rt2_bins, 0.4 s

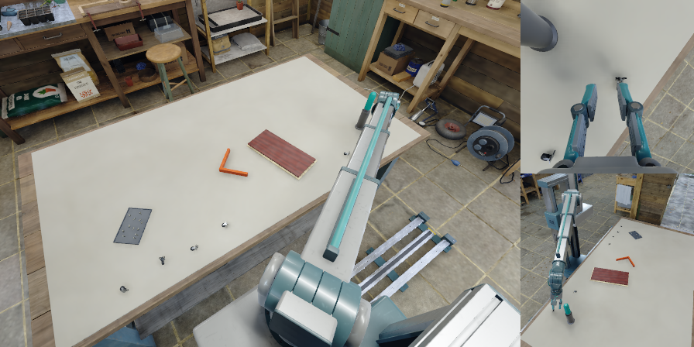R 459 -825 59, 1 -31 -95, -81 -57 18, 28. Base. Camera 18 130 902, 51 -33 -79, -54 -84 0

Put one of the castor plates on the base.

0 125 127 127 138 76 36 180 128 128 128
